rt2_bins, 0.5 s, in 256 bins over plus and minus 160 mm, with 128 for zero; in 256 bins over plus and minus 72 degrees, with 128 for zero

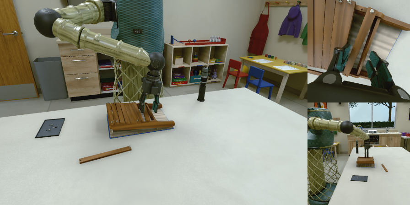R 646 49 78, 2 -13 -99, -21 97 -13, 55. Base. Camera 1463 4 517, -89 8 -45, 8 100 2

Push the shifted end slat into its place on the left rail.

0 129 128 126 127 128 128 129 128 128 128
